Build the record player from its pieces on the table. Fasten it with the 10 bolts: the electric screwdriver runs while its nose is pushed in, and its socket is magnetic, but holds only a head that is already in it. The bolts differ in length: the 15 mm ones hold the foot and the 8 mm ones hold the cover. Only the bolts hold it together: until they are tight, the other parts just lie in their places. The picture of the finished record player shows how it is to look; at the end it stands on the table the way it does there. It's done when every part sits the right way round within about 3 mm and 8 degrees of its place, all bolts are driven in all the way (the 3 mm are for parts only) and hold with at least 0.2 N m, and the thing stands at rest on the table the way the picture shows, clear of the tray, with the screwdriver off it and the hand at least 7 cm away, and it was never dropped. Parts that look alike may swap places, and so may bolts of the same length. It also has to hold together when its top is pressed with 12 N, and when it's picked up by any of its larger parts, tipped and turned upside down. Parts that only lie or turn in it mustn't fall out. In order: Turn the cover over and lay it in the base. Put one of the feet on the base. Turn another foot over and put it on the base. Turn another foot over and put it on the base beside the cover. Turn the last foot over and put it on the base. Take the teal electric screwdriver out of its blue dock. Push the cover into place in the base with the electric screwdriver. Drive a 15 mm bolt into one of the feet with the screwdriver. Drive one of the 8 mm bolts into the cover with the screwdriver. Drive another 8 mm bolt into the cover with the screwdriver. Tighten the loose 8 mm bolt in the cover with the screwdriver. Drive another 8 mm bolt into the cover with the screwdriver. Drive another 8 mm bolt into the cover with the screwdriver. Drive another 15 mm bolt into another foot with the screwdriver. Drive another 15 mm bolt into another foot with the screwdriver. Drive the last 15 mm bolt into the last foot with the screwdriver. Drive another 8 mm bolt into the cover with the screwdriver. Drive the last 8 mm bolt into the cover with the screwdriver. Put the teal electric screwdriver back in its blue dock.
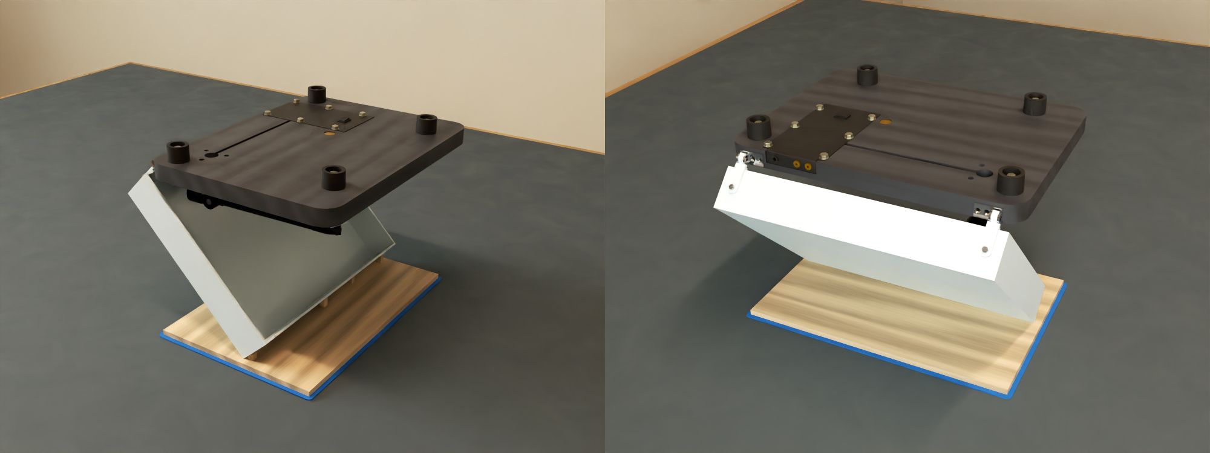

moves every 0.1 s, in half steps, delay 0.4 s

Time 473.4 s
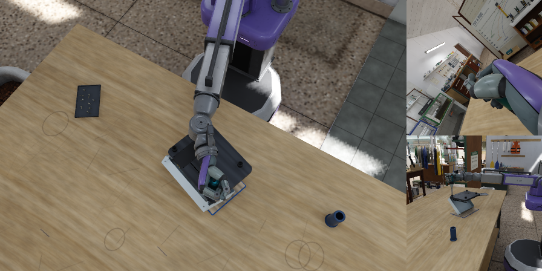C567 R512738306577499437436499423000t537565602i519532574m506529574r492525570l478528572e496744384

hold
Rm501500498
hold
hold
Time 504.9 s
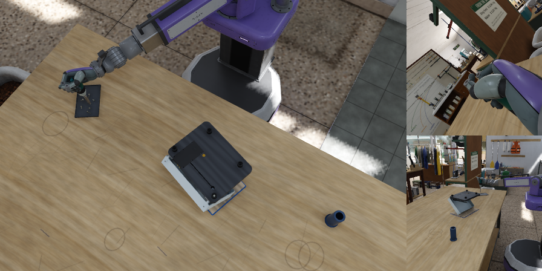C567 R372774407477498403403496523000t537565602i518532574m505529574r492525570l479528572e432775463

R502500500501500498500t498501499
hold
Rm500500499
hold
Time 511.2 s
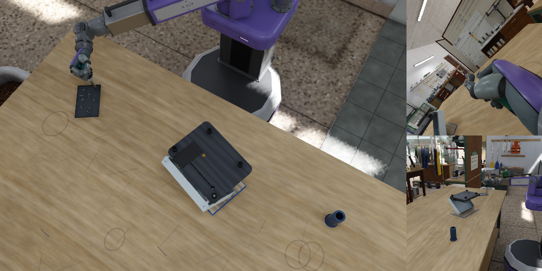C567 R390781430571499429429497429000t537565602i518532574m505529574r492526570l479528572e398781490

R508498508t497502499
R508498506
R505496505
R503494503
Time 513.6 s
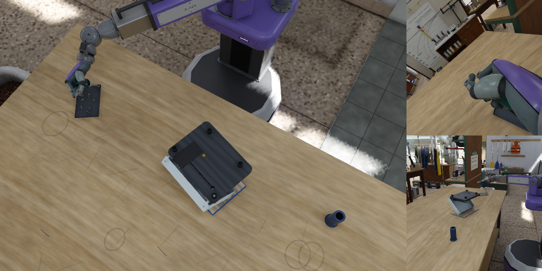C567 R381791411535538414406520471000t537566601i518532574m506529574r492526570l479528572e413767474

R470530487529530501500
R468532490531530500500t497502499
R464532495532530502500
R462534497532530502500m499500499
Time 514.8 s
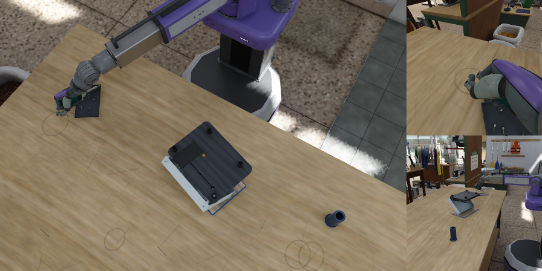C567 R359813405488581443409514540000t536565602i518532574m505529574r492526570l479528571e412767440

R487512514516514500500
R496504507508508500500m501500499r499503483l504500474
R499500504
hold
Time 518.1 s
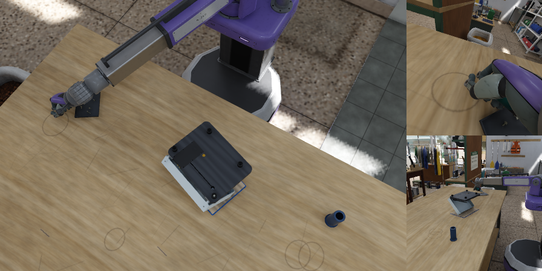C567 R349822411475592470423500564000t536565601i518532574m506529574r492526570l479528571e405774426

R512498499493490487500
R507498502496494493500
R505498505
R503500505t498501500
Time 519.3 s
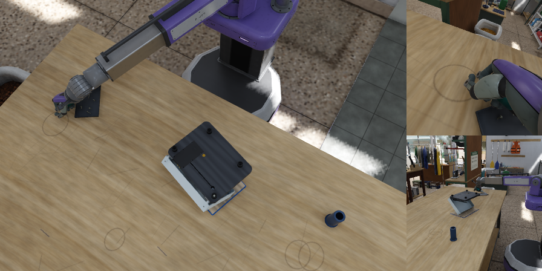C567 R353823411487592463418511557000t536565601i518532574m506529574r492526569l479528571e404772431

R496496507511506512500
R494496510517510516500t498502499
R496496507514508513500
R502496500500498498500
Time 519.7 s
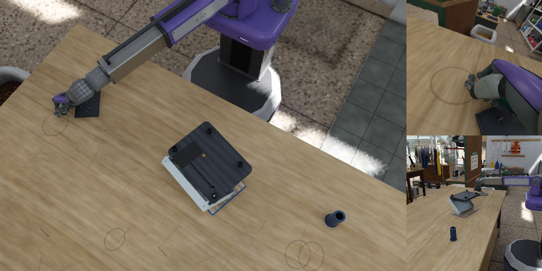C567 R352823411480593469420503560000t536565602i518532574m506529574r492526569l479528571e406773428

R509496494485492483500t498502498
R513496493479488474500l504499476
hold
R501496504502500501500r500503483
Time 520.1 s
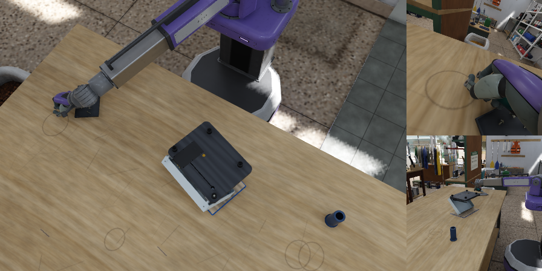C567 R351823413471593477423491563000t536565602i518532574m506529574r491526569l479527571e408776425

R494494510515508517500
R490494511520512522500
R494494508514510515500
R500496502500500498500t498501500
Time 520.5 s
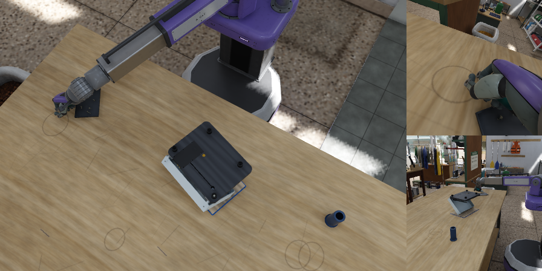C567 R353823411483593466419507559000t536566601i518532574m506529574r491526569l479527571e405773429

R507498496487492483500
R511498493481488476500
R512496491479486474500
R513494493479486474500
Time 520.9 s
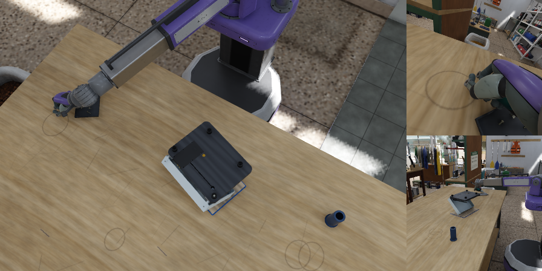C567 R351823413471593477423492564000t536566601i518532574m506529574r492526569l479528571e408776425

R510494498485490483500
R500496502502500500500
R494496508514508515500
R490496511521512524500t498501500
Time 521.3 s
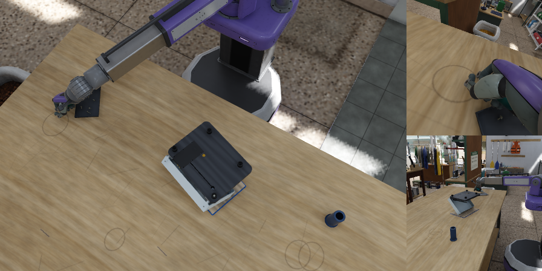C567 R353823411488592463419512557000t536566601i518532574m506529574r492526569l479527571e405772430

R492494510523514525500
R490494511523514525500
R494494508515508517500
R502496500500500498500
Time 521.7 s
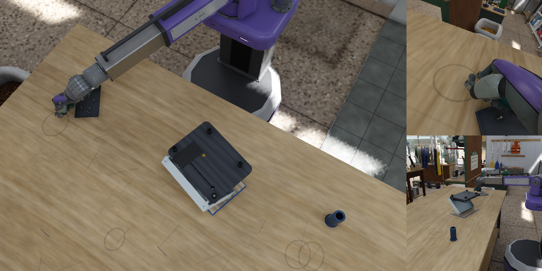C567 R353823411486592464419510558000t536566601i518532574m506529574r492526569l479528571e404772431

R509496496487492483500r499503484
R513496493481488476500
R509496496487490483500
R500498502502500500500t498501500l503499476
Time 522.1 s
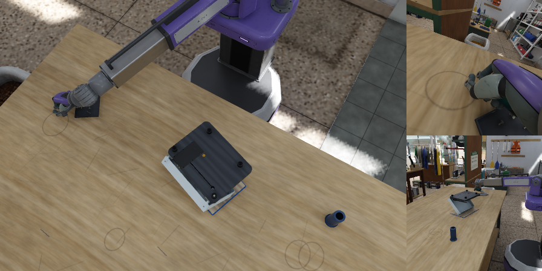C567 R351823413471593477423492563000t536565602i518532574m506529574r492526569l479528571e408776425

R496496507511506512500
R497494503509506510500
R498492499
R495490495
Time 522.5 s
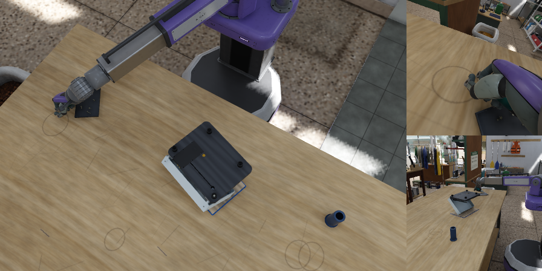C567 R353823411483593466419507558000t536565602i518532574m506529574r492526569l479527571e406773429

R492486492
R489484488
R491484488
R494488491
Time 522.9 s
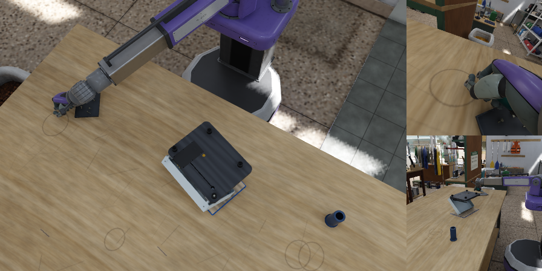C567 R351822411477593471421499561000t536565602i518532574m506529574r491526569l479527571e407774427

R497490497r500503484
hold
hold
R500496502
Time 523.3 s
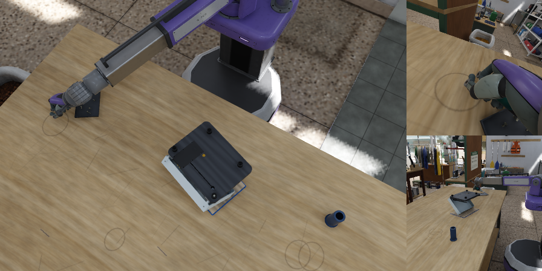C567 R349820409477593471421499561000t536565602i518532574m506529574r491526569l479527571e405772425

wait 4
Rt498501499l504499476
hold
hold
hold
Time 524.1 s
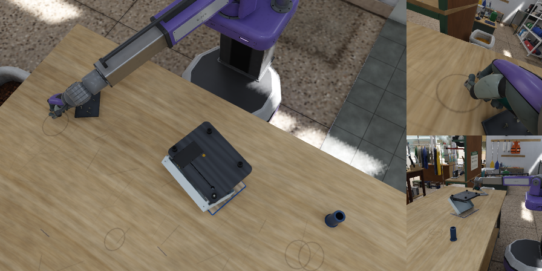C567 R349820409477593471421499561000t536565601i518532574m506529574r492526569l479528571e404772424

Rl503499476
Rt498501500
hold
hold
hold
Rt498501500
hold
Rr499503484
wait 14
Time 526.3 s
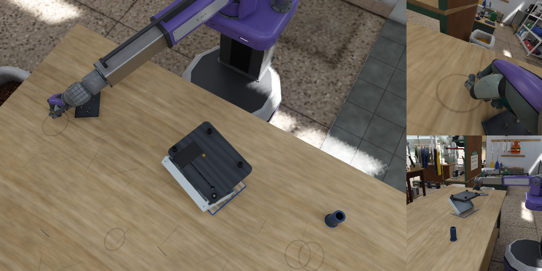C567 R349820409477593471421499561000t536565601i518532574m506529574r492526569l479527571e404772424

hold
Rr500503484
hold
hold
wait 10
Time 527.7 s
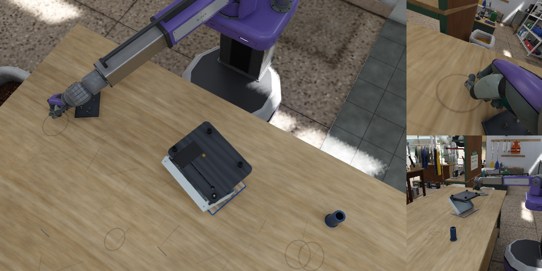C567 R349820409477593471421499561000t536565601i518532574m506529574r492526569l479528571e404772424

hold
hold
hold
Rr499503484
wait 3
R502492501
R506486499
R515478496498496499500
R525470492495492497500
R540464488493488496500
R553458480488484495500
R566450477484480494500
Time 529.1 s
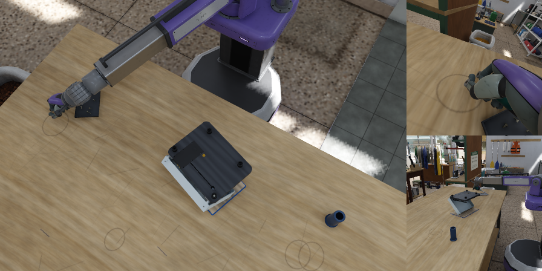C567 R349819408477593471421499561000t536565601i518532574m506529574r492526569l479527571e404771424

R576444474482478492500
R587442469480474493500
R592442464478472493500
R592442464478472495500r500503484
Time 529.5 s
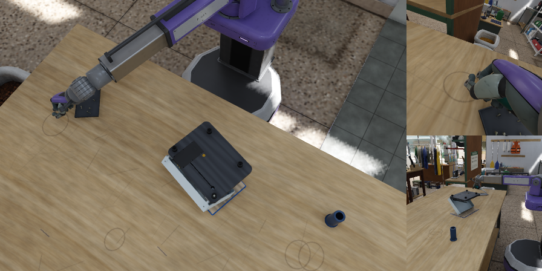C567 R356813405481591464417504555000t536565602i518532574m506529574r492526569l479527571e411765426

R590442464478472495500
R590442464478470495500
R588444465480470493500
R587444467480472493500
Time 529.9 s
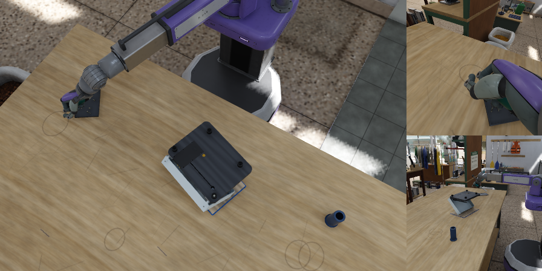C567 R373802398491586449409514539000t536565602i518532574m506529574r492526569l479527571e423757432

R587446467478472493500
R587446469476470496500
R585446470478470495500
R589444469478470495500
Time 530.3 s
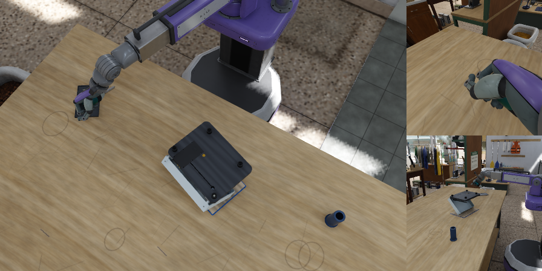C567 R391791390504577437404520519000t536565602i518532574m506529574r492526569l479527571e435750436

R592444466478470493500
R592444466476470494500
R589444469476470494500t498502500
R590442471476470496500
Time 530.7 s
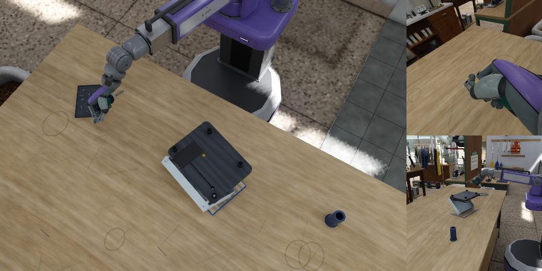C567 R409781383519567428403524497000t536565602i518532574m506529574r492526569l479527571e445745440

R590444471476470496500
R590442471476470496500
R590442471474470494500r499503484
R592442474474470494500
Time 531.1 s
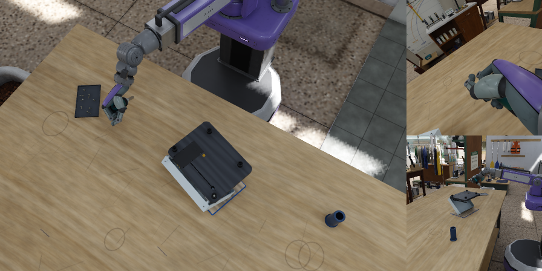C567 R428770376536554424407525474000t536565602i518532574m506529574r492526569l479527571e453742442

R593446476474470494500
R592446474476470494500
R591448470474470494500t498501499
R591448470474470494500
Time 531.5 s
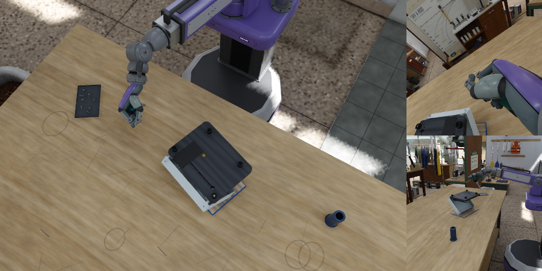C567 R446758369552540424415521452000t536565602i518532574m506529574r492526569l480527571e460739441

R592450474474472494500
R589452477474474494500
R585454476476474494500
R577464478478476493500t498501499
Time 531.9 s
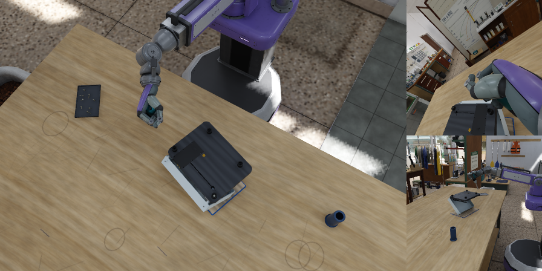C567 R466747364567525431427513433000t536565602i518532574m506529574r492526569l480527571e467738438

R563476482480480495500
R548488488484486496500
R537498491489490497500
R522506496493494498500
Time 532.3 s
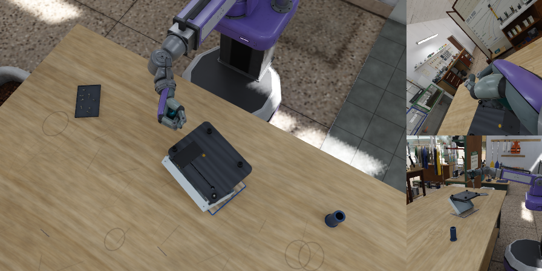C567 R484738358580511441440502420000t536565602i518532574m506529574r492526569l480527571e473739432

R510512499498496499500
R502508501
R500506502
Rt499501500
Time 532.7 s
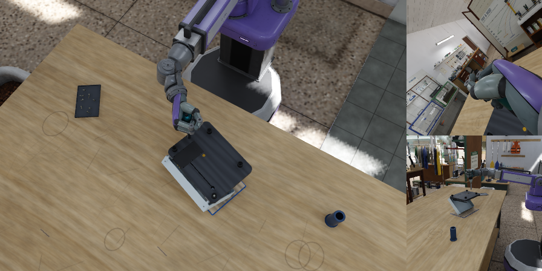C567 R495735355586502449449495414000t536566601i518532574m506529574r492526569l480527571e478742427

hold
Rt499501501r500503484
hold
Rt498501500
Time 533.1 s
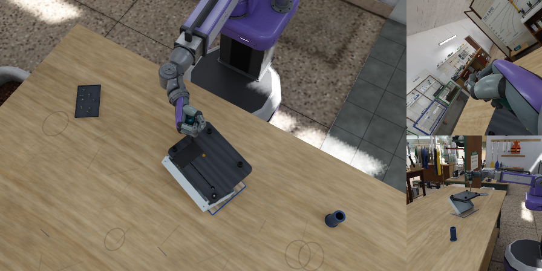C567 R497737355587500450450494413000t536566601i518532574m506529574r492526569l480527571e478744426

hold
hold
Rr499503484
hold
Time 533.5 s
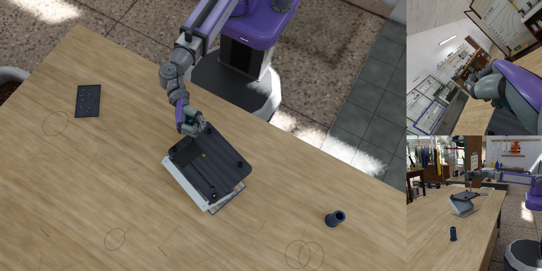C567 R497737355587500450450494413000t536565602i518532574m506529574r492526569l480527571e478744426

hold
hold
Rt498501499
hold
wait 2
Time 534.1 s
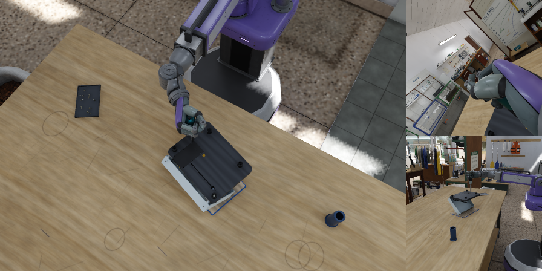C567 R497737355587500450450494413000t536565602i518532574m506529574r492526569l480527571e478744426

Rt499501499
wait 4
Rt499501500
hold
hold
Rt498501500
hold
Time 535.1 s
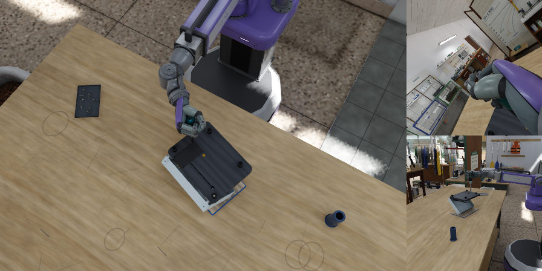C567 R497737355587500450450494413000t536565601i518532574m506529574r492526569l480527571e478744426

hold
hold
hold
Rt499501500
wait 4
R497498503
R494498501
R494498500
R496498499
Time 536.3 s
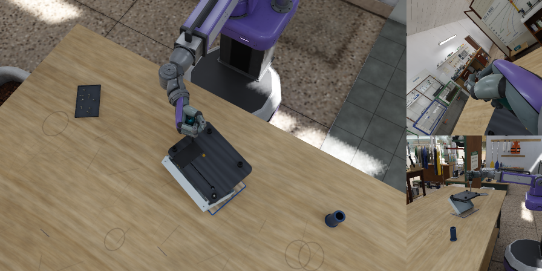C567 R497737355587500450450494413000t536565602i518532574m506529574r492526569l480527571e478744426

hold
hold
R499500504
R499502504
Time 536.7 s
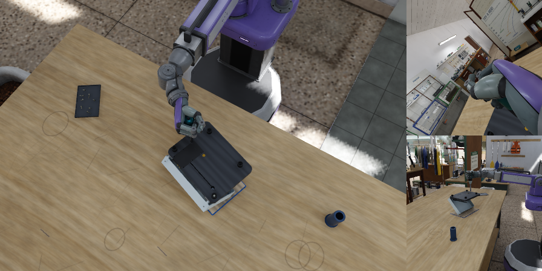C567 R496737354587500450450494413000t536565602i518532574m506529574r492526569l480527571e478744426

R499502502
R498502500
R497502503
R497502503
R499500504
